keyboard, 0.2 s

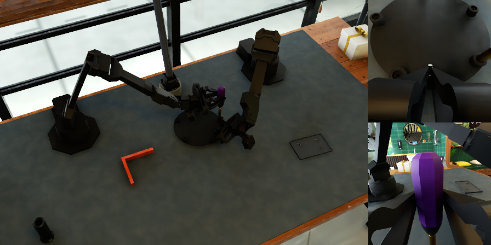R 149 1151 1130, 96 11 24, 24 -1 -97, 30. L 134 1289 1053, -52 79 34, 55 0 84, 2. Camera 1310, 0 76 65, 100 0 0

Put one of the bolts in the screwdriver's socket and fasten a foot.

R> r3 x10 L> x2
